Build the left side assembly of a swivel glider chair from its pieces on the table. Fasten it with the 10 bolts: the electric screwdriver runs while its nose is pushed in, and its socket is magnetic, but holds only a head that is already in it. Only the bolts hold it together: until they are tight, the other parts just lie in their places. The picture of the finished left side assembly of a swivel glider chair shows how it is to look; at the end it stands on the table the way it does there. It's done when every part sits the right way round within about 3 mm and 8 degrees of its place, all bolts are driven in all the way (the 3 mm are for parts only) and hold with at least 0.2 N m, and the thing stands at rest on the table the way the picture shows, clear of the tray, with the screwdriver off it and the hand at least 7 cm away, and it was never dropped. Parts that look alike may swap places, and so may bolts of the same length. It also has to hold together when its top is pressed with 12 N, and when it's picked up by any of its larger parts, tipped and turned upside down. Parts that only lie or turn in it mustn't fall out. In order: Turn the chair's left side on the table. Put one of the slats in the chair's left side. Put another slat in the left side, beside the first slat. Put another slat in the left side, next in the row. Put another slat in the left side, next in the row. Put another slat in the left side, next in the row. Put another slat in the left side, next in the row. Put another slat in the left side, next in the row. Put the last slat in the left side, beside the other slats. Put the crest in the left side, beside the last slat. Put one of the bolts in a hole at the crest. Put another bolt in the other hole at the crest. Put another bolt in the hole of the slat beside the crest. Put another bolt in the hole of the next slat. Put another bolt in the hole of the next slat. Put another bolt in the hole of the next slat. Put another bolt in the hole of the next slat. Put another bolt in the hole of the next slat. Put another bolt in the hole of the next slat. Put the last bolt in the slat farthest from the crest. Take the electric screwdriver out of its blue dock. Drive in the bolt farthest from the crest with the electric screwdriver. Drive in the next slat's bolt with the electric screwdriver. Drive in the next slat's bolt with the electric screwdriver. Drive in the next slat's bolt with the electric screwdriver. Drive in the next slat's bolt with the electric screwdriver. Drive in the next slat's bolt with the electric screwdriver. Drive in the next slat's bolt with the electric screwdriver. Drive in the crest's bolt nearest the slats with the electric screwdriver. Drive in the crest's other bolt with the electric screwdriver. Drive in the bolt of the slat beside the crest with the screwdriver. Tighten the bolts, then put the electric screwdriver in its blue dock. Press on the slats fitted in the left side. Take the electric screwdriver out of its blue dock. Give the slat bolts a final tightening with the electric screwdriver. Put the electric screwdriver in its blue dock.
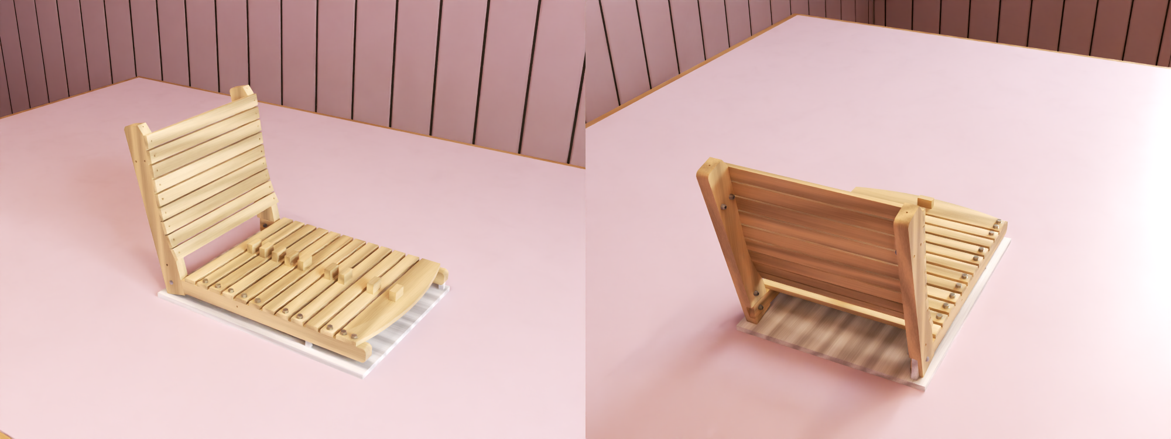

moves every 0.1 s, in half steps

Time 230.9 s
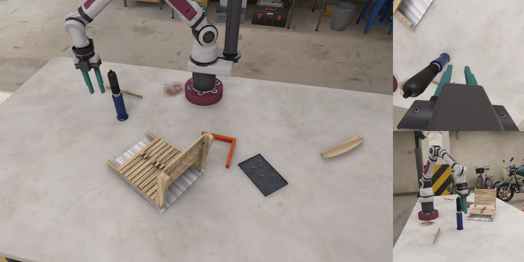C545 R410663460504600493400505505030

R509526606507526502500
R521536604507524502500
R530542600507524502500
R533546597507524502500
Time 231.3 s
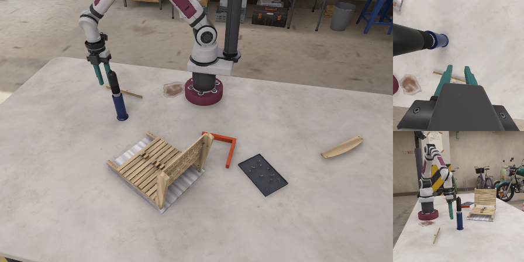C545 R414669481502600495403503523030

R531548593509524501500
R530550585508522499500
R529550570506518500500
R521544550504512500500
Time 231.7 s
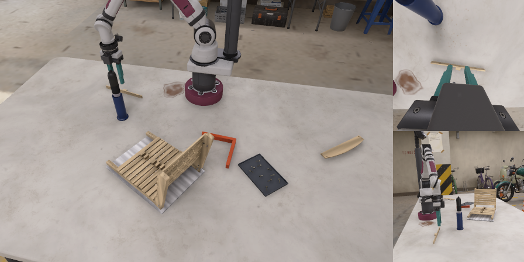C545 R420679498501600499407502537030

R513532529504508500500
R505516513
R501506504
hold
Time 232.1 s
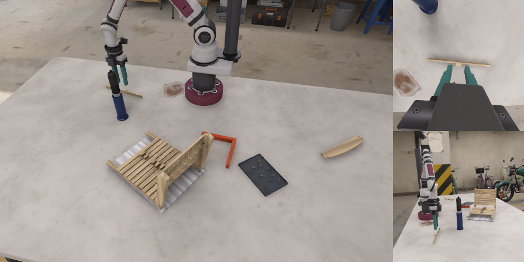C545 R421683502501600500409501541030

hold
hold
hold
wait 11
R501504504
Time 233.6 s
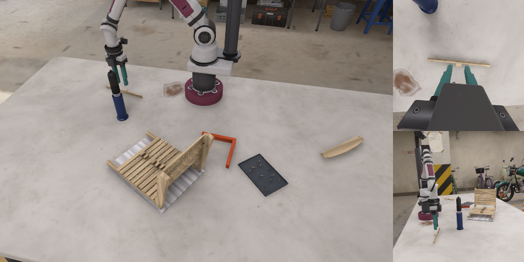C545 R421683502501600501409501541030

R503514507
R504526511500502500500
R506538515
R505540513500502500500
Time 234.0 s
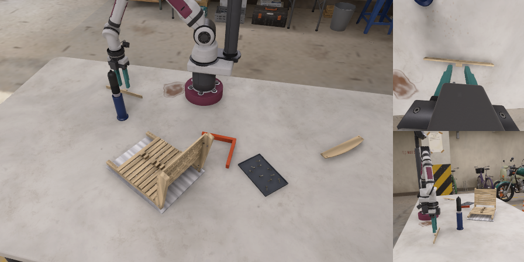C545 R423689504501600500409501541030

R503534507
R497522499
R495512491
R492504486
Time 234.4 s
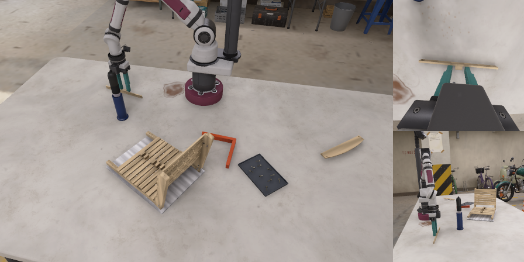C545 R422694504501600500409501542030

R492500484
R492500484
R494500485
R495500487
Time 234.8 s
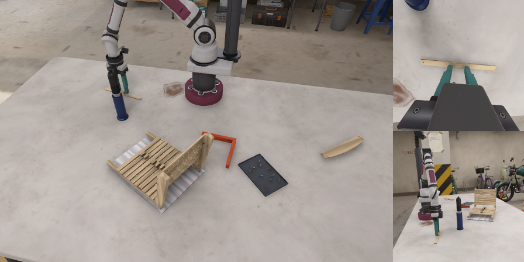C545 R421694500501600501409501542030

R496500489
hold
R497500499
hold
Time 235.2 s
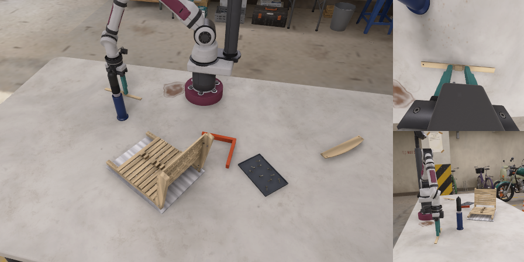C545 R420694499501600500409501542030

hold
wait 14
R500502500
hold
R502502499
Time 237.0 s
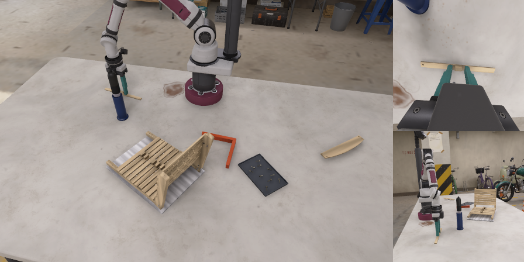C545 R420694500501600500409501542030

R502502499
R500502500
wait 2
R500500500500500500484
hold
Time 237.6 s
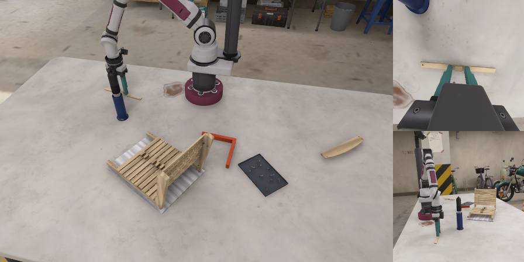C545 R420694499501600500409501542030

hold
hold
hold
hold
R500498500
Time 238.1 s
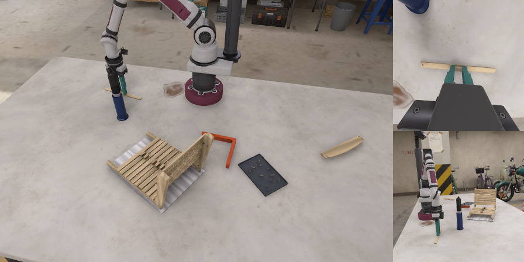C545 R420694499501600500409501542017

R500494500
R500488500
R501480502
R501474502
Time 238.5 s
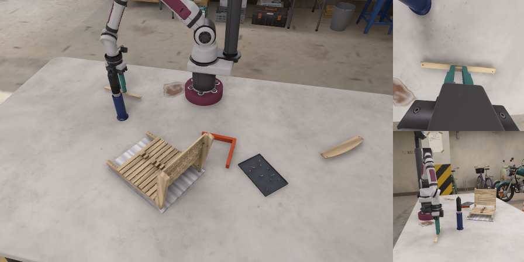C545 R420691500501600500409501542017

R500478500
R500484500
hold
hold
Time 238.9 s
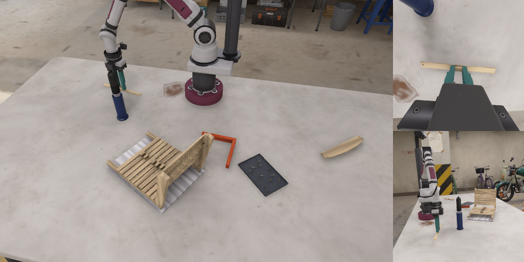C545 R420688500501600500409501542017

R500500500
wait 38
R497496497500498500500
R489488489501494502500
R475476473500488506500
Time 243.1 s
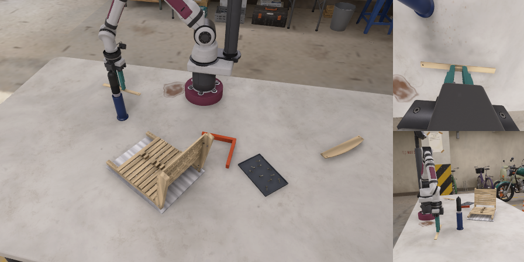C545 R419687499501600501408500540017

R456466453500480511500
R439464436499472515500
R428468425499470520500
R427476417498470522500
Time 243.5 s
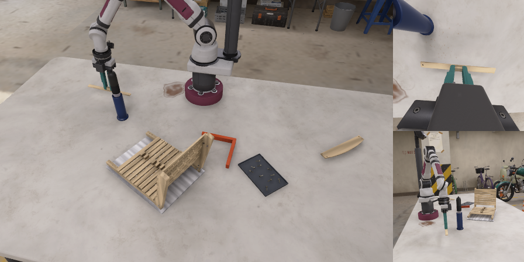C545 R408681487491600501403491524017

R431480409499470524500
R439484403498470522500
R448488398496472519500
R466490395495472515500
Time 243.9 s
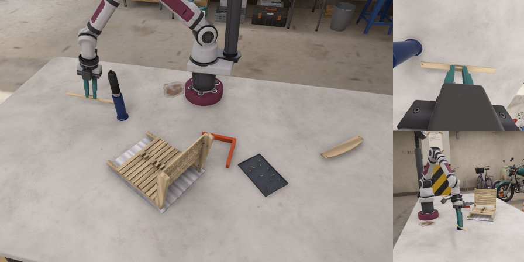C545 R395677468478597498403478504017

R493488391497472510500
R519488394499470503500
R545488401500470496500
R564490409501470491500
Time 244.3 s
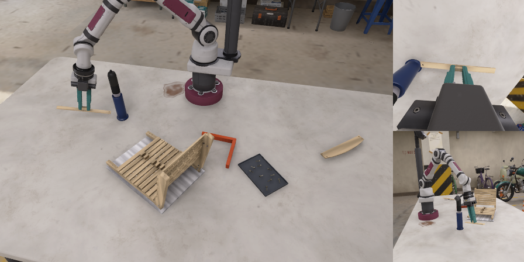C545 R397675447476597493405475484017

R577490417504470488500
R586492422507470484500
R590492429508468482500
R594494434508468482500
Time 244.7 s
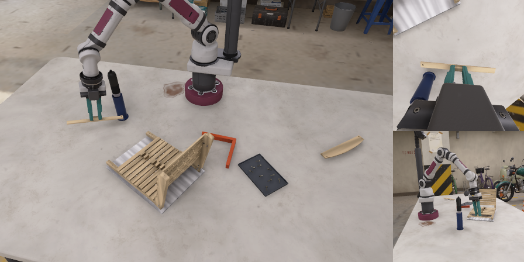C545 R414673431486599494408484463017

R595498435509466484500
R596504437507466484500
R596512437508466486500
R594520438506466489500
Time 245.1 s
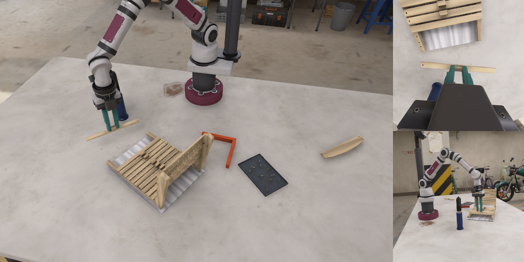C545 R433673418496600498419495442017

R590528440505466490500
R576536447503470492500
R556542461502476495500
R534542476499486496500
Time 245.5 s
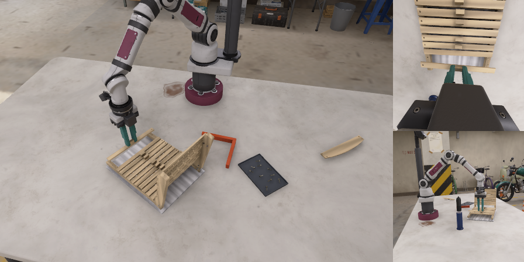C545 R448680407501600501433501426017

R518532491499494498500
R506518498
hold
R500502500
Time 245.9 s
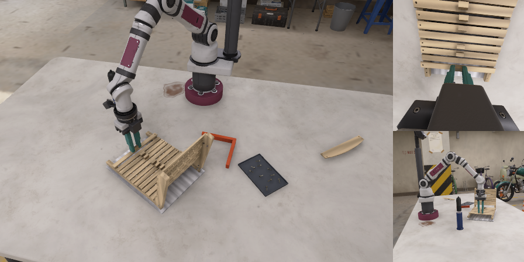C545 R450685406501600501435502424017

hold
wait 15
R498502501
R498504501
R498508501
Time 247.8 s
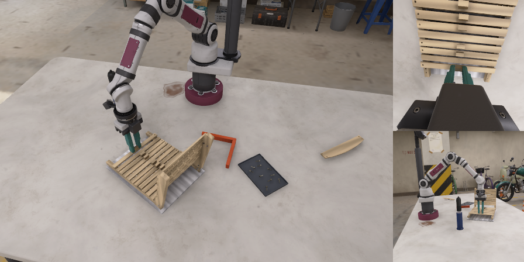C545 R450685406501600501435502424017

R499510498
R499508498
R500506500
hold
R500502500500498500514
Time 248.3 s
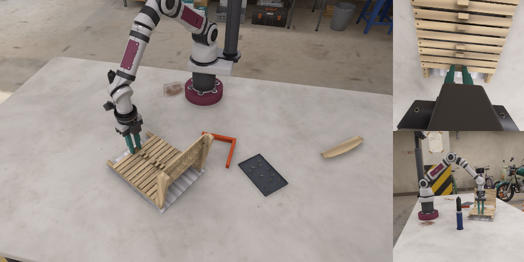C545 R450686406501600501435502424017

R500502500500498500509
hold
hold
hold
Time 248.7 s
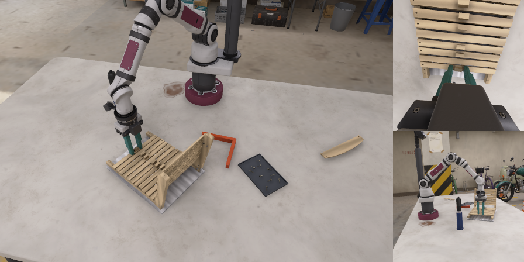C545 R450687406501600501435502424026

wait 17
R500502500500500500488
hold
hold
hold
hold
hold
hold
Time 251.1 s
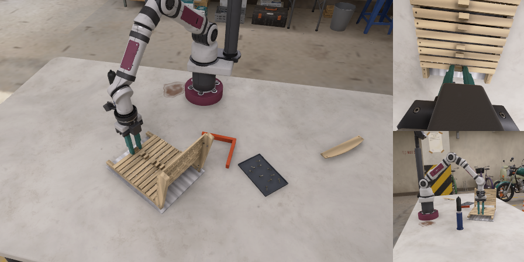C545 R450687406501600501435502424018

hold
R498498501
R498496501500500500496
R498494501
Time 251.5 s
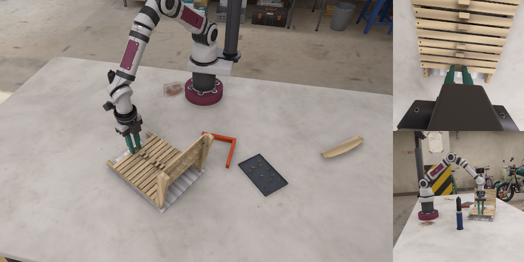C545 R449686406502600501435502424017

R500492500
R500492500
hold
hold
hold
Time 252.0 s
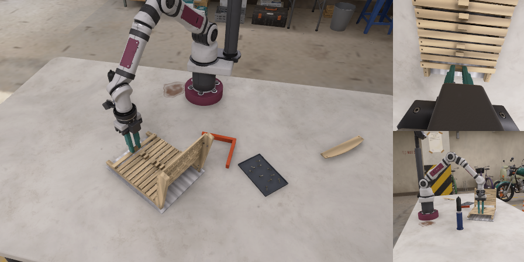C545 R449685406501600501435502424017

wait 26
R500502500
R502504499
R502506499
R500506500
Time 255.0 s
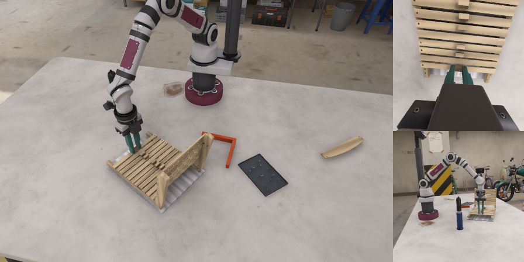C545 R450686406501600501435502424017

R500506500497500499500
R500506500
R500504500500500500500
R500502500502500499515
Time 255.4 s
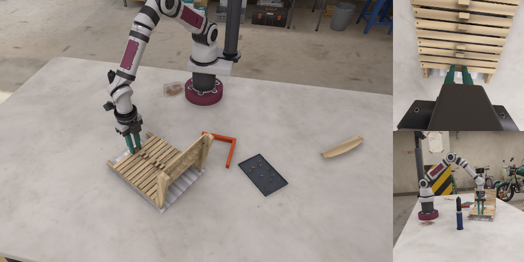C545 R450687406501600500435501424017

R500502500500500500509
hold
hold
hold
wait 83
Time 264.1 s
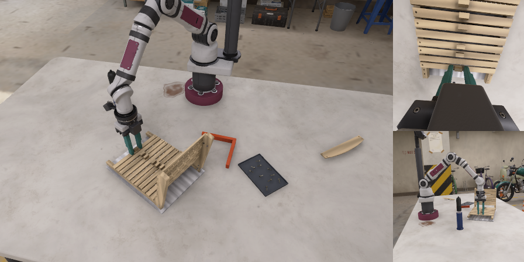C545 R450687406501600500435501424026

R502494499
R504486500
R515470501502496499500
R532458500502492499500
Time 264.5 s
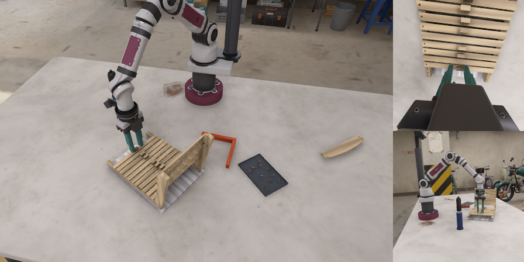C545 R452683406502600501436501423026

R558456501501486497500
R584464502500482496480
R604478503502480495500
R612490502502480495500
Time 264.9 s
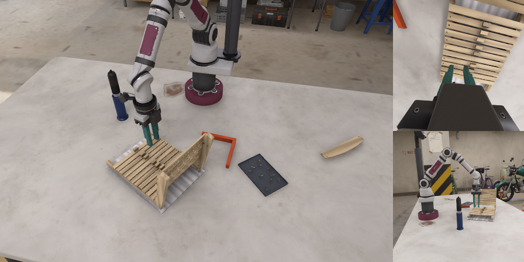C545 R469676406503600501446503416017

R615496503502480495500
R615496505502480493500
R617496504502480493500
R617498504502480493500
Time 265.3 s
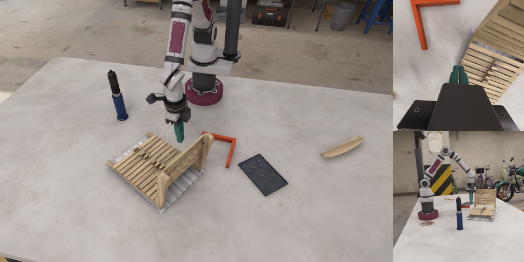C545 R492675407505600503459505409002

R617498502502480493500
R614498501502480493500
R613498499502482493500
R614498501502482493500
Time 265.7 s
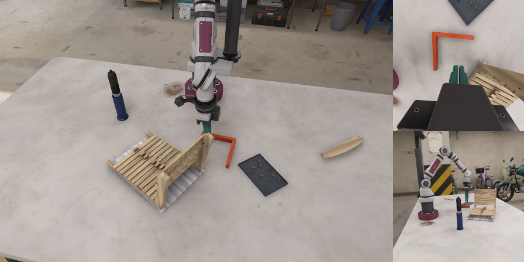C545 R515675407507600505472506404002

R612498502499480492500
R613498499499480492500
R615500499499482492500
R615502499500482494500
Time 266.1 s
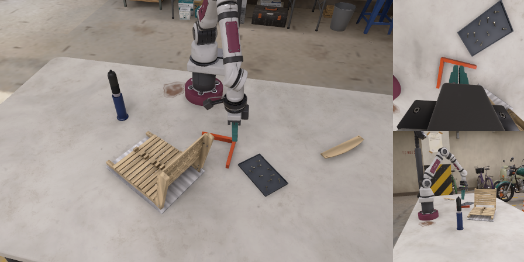C545 R538675407510599505485507401002

R613502497499480492500
R614500497499480492500
R617500498499482492500
R616500500499482492500
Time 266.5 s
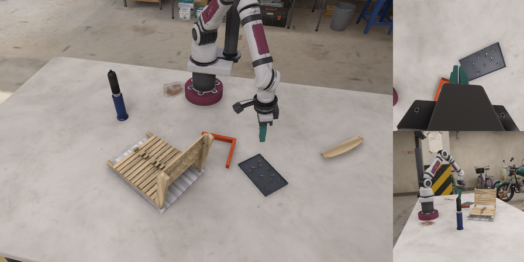C545 R561675406512599506499507400002

R614500501497482493500
R614500501497482493500
R616502500496482491500
R616502500496480491500
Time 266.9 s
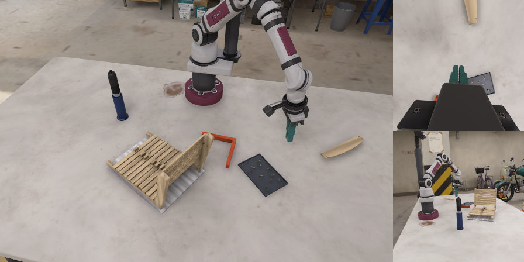C545 R584675406515599506512505401002

R617502502495482491500
R617502502494482490500
R618502500492482490500
R616502500491482488500
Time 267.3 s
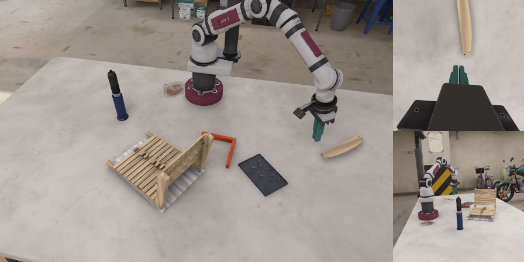C545 R607675406518598504525500403002

R618506500491482487500
R617508498489482487500
R613518497489482489500
R602530497491484488500
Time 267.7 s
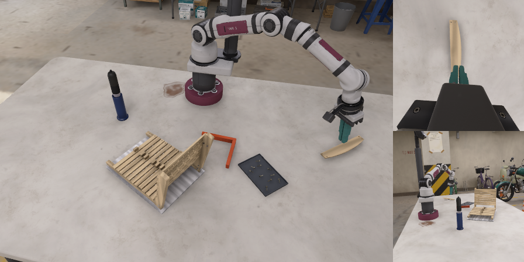C545 R630678406524597501537492407002

R577534498492488490500
R551528500495492491500
R530518499496494495500
hold
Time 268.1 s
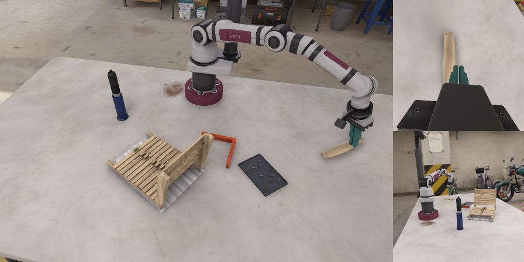C545 R639683406527596500542488410002

R504504499499500498500
hold
hold
hold
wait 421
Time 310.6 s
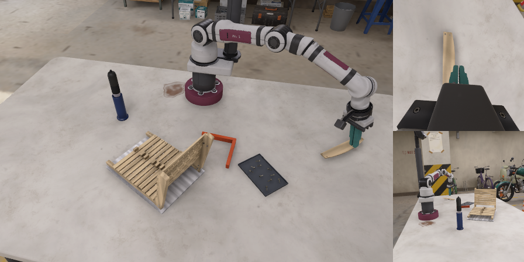C545 R639683406528596499541487410002

R500494500
R498488501
R491484504501500504500
R481486507501502508500
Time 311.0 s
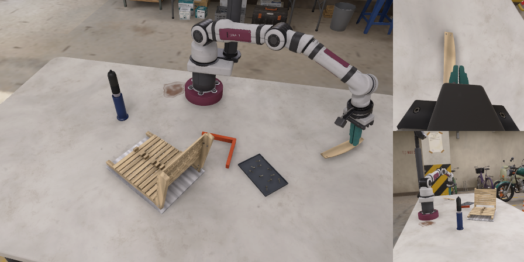C545 R638681406526596500541488410002

R469496510502504512500
R460510513501504515533
R464516512501504515500
R474514510502504512500
